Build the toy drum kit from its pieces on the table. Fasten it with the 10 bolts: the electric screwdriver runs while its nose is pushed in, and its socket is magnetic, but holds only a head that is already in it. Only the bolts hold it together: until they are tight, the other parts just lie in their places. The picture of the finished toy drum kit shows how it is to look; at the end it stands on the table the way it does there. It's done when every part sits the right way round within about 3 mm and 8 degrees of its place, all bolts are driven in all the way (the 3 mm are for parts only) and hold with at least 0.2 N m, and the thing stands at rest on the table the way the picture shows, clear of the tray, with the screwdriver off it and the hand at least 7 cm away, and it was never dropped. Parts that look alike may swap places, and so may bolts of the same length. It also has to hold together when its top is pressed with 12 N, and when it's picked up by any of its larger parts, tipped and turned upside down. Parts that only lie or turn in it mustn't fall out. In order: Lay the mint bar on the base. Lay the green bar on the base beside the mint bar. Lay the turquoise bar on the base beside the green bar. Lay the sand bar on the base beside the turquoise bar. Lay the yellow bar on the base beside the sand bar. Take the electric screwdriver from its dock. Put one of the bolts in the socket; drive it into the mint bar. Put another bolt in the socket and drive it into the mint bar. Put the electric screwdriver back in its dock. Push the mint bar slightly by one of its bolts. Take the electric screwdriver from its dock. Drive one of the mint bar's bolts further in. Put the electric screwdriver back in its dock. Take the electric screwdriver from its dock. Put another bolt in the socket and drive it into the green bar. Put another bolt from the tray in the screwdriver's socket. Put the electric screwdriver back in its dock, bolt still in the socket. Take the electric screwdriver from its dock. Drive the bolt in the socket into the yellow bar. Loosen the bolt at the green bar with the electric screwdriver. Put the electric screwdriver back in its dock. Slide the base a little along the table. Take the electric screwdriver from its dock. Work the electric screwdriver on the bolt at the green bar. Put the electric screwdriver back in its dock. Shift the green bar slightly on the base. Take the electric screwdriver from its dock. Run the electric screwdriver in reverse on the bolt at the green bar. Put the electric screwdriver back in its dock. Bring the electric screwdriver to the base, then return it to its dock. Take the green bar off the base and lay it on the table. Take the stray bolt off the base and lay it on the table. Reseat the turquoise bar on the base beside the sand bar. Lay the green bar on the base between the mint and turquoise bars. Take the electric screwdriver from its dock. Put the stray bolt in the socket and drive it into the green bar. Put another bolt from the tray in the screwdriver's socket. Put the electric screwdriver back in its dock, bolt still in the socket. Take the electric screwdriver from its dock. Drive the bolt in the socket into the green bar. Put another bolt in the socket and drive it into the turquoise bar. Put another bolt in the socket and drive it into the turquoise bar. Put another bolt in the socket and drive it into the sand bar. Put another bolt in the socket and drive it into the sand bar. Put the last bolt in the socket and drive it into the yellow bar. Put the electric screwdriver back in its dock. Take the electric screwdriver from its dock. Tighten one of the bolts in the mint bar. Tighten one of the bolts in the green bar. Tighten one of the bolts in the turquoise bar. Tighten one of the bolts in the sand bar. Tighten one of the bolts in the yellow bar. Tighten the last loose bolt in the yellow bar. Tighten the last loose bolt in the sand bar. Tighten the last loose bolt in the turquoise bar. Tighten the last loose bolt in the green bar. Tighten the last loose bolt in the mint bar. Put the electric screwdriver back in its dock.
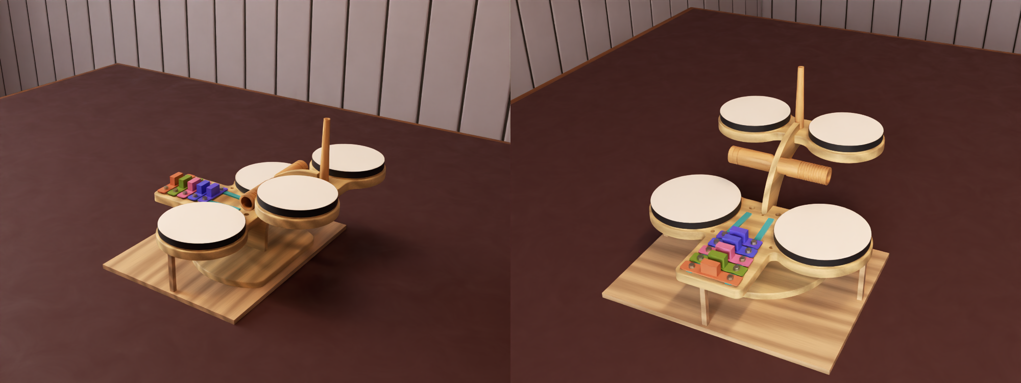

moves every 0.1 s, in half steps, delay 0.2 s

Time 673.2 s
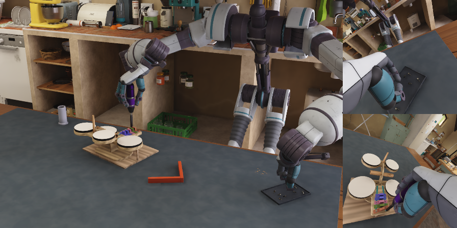C521 R455647661496600500405496470025t521536653i534580654m509582654e447626774 L602689558504600503496503400000t524455633i527428636m509446593e672602598

Rt501523493m499486495
Rt502525492i499490497m500485494
R502498499m500485494
R501500497
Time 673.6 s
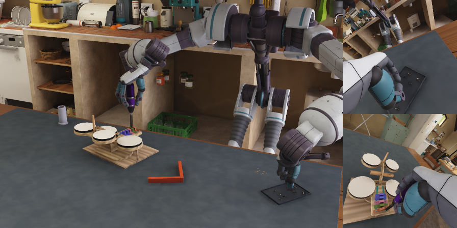C521 R455647661496600500405496470025t521536653i533580654m509581654e447626774 L602689558504600503496503400000t524455633i527428636m509446593e672602598

R501500497
hold
R500502500
R500500500
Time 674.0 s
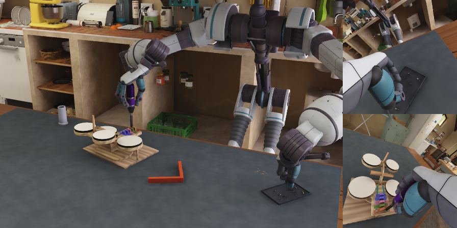C521 R455647660496600500405496470024t522536653i534580654m509581654e447626773 L602689558504600503496503400000t524455633i527428636m509446593e672602598

hold
R500500500500498500500
R500500500500486500500
R501500502500472500500
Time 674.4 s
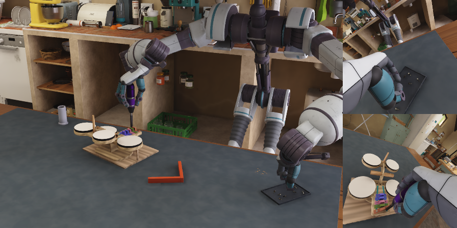C521 R455647660496600500405496470024t522536653i534580654m509581654e447626773 L602689558504600503496503400000t524455633i527428636m509446593e672602598

R502500503498464501500
R500500504498462501500
R500500504500462500500
R500500504499462498500
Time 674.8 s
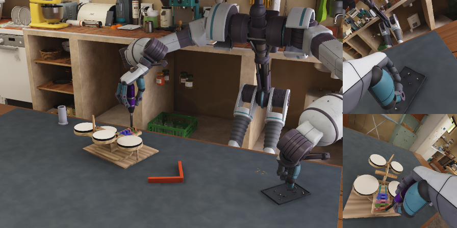C521 R456647661495600499414496449024t522536653i534580654m509581654e446620782 L602689558504600503496503400000t524455633i527428636m509446593e672602598

R499500503499462498500
R499500503497462499500
R498500501497464499500
R499500503499464498500
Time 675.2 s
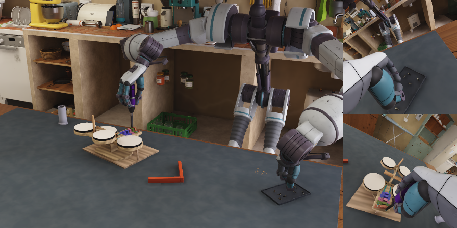C521 R456647661496600498429496430024t522536653i534580654m509581654e445610792 L602689558504600503496503400000t524455633i527428636m509446593e672602598

R499500503499462498500
R501500502499462498500
R499500503499462498500
R498500504499462498500
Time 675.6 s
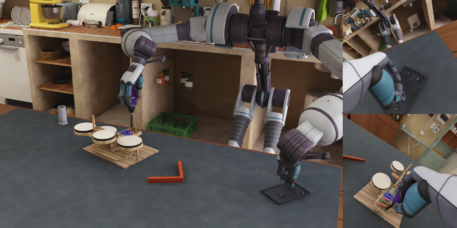C521 R456647661497600497450496414024t522536653i534580654m509581654e445599800 L602689558504600503496503400000t524455633i527428636m509446593e672602598

R498500504499464498500
R498500504499464498500
R497500502500462500500t502525492
R497500502500462500500
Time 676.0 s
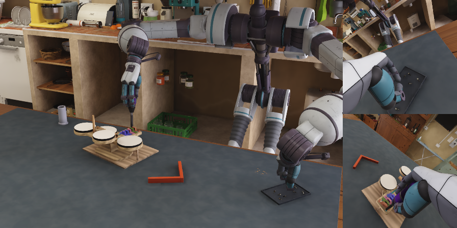C521 R456647662498600496474496403024t522536653i534580654m509581654e446591804 L602689558504600503496503400000t524455633i527428636m509446593e672602598

R498500501499462498500
R498500501499464498500
R498500501499464498500
R498500501500464500500
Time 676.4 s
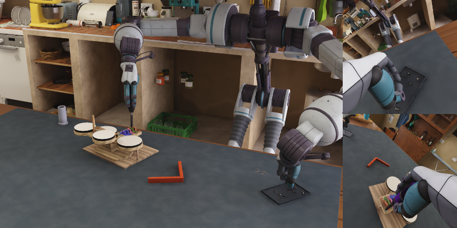C521 R456647662499600496502496400024t522536653i534580654m509581654e446589804 L602689558504600503496503400000t524455633i527428636m509446593e672602598

R498500501500462500500
R498500501502462499500
R497500502502464499500
R497500502502464499500
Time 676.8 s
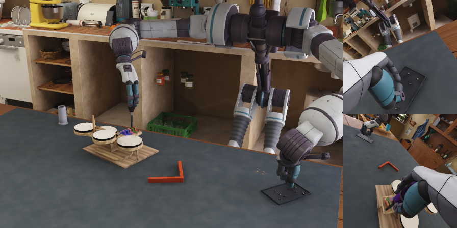C521 R455647663500600495528495404024t522536653i534580654m509581654e446595802 L602689558504600503496503400000t524455633i527428636m509446593e672602598

R498500501500464500500
R498500501500462500500
R498500501502462499500
R497500499502464499500
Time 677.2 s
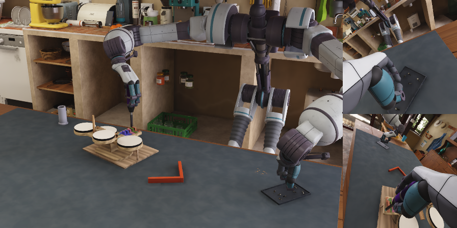C521 R455647663501600495552495415024t522536653i534580654m509581654e445604796 L602689558504600503496503400000t524455633i527428636m509446593e672602598

R497500499503464501500
R498500501503464501500
R500500500502476499500
hold
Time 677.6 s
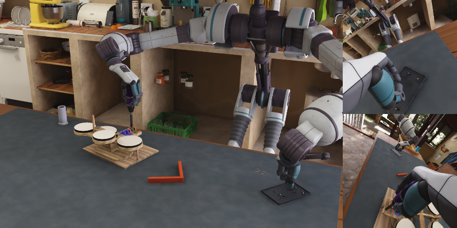C521 R454647663502600496573495432024t522536653i534580654m509581654e445613788 L602689558504600503496503400000t524455633i527428636m509446593e672602598

hold
R498502501501500502500
hold
hold
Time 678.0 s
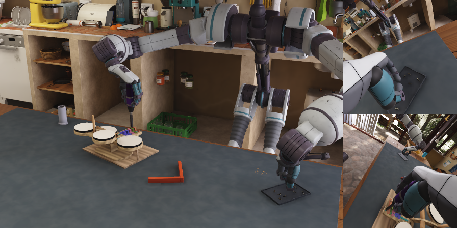C521 R454647663503600496578495438024t522536653i534580654m509581654e445614786 L602688558504600503496503400000t524455633i527428636m509446593e672602598

Re523582476
hold
hold
Rt502526492
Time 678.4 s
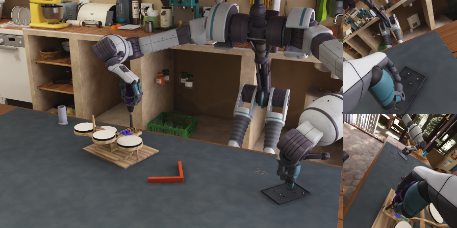C521 R455647663503600496578495438024t522536653i534580654m509581654e448625783 L602689558504600503496503400000t524455633i527428636m509446593e672602598

R503500501
hold
hold
hold
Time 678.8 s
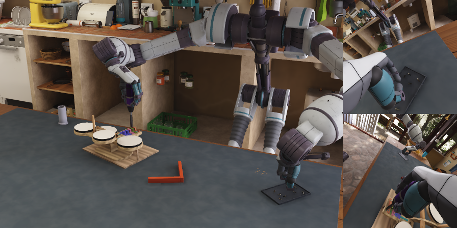C521 R454647663503600496578496438024t522536653i534580654m509581654e448624783 L602689558504600503496503400000t524455633i527428636m509446593e672602598

hold
hold
hold
hold
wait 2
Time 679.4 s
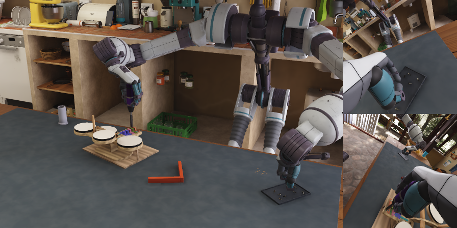C521 R454647663503600497578496438024t522536653i534580654m509581654e448624783 L602689558504600503496503400000t524455633i527428636m509446593e672602598

hold
Ri498491498
R502496499500504500500t501525492
R501490497500512500500
R501482494501524502500
R501478494503542501500
R501480494501558502500t501524492m499486494
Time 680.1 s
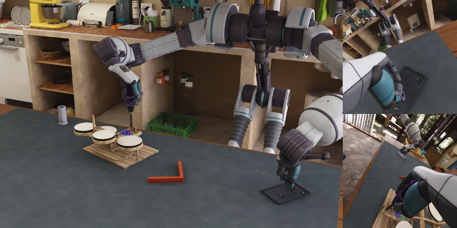C521 R454645663502600497572497431024t522536653i534580654m509581654e448623785 L602689558504600503496503400000t524455633i527428636m509446593e672602598

R501484497500566500500
R503488501498568501500
R503490501498568501500
R504492500498568501500
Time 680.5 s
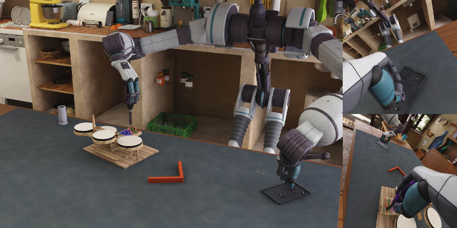C521 R454643662501600498535498406024t522536653i533580654m509581654e447614795 L602689558504600503496503400000t524455633i527428636m509446593e672602598

R504494500497572499500
R503496498498574501500
R502496499498572501500
R501496497498570501500
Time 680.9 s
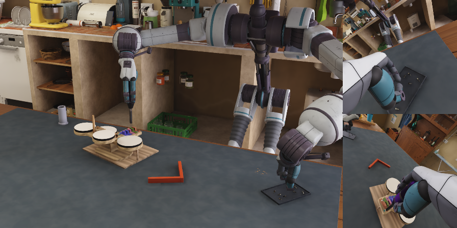C521 R455642662500600499485499401024t522536653i533580654m509581654e447605801 L602689558504600503496503400000t524455633i527428636m509446593e672602598

R501498497499570503500
R500498496499570503500
R500498496501568502500t500523492
R501498497501568502500
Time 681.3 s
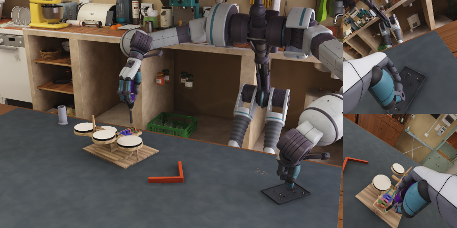C521 R455642661499600498439498421024t522536653i533580654m509581654e447616794 L602689558504600503496503400000t524455633i527428636m509446593e672602598

R502498499501566502500
R502498499502562503500e503544414
R502498499504548502500t501524492e494510433
R502496499503532501500m500485494e489488460
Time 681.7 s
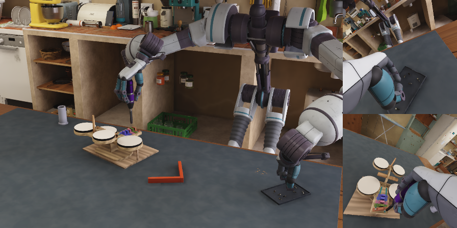C521 R455642661498600498410498457024t522536653i533580654m509581654e449628778 L602689558504600503496503400000t524455633i527428636m509446593e672602598

hold
R501496502501504502500
hold
hold
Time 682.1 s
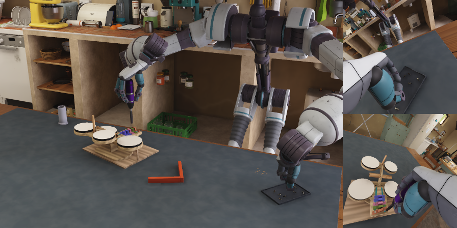C521 R455642661497600499404497471024t522536653i533580654m509581654e447627773 L602689558504600503496503400000t524455633i527428636m509446593e672602598

Rm499486494
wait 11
R500498500
R499502498e496490500
R499506498e493482504
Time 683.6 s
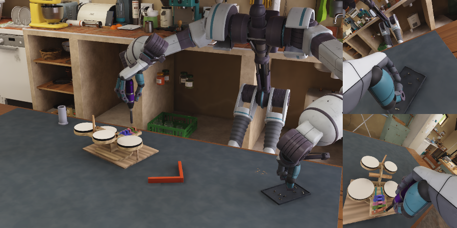C521 R455642661497600499405497470024t522536653i533580654m509581654e447627773 L602689558504600503496503400000t524455633i527428636m509446593e672602598

R496510498e494480506
R498514497502500499500e496484505
R499514498
R500510500
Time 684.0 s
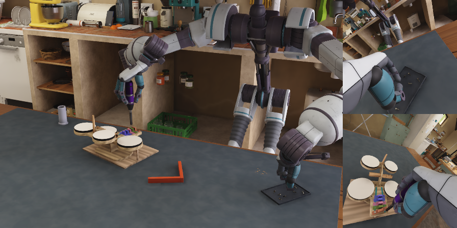C521 R454645660498600500405498470024t522536653i533580654m509581654e446623773 L602688558504600503496503400000t524455633i527428636m509446593e672602598

R500506500
R500502500t500524493
hold
hold
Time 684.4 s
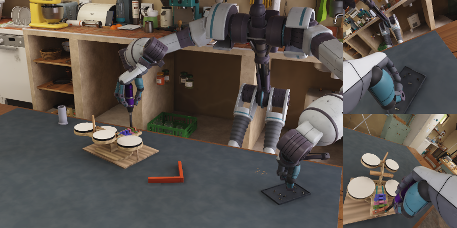C521 R454646660498600500404498470024t522536653i533580654m509581654e446623774 L602689558504600503496503400000t524455633i527428636m509446593e672602598

hold
Rt501523492
Rt501523493
hold
Rt501522493i499492497
hold
Rm500487495
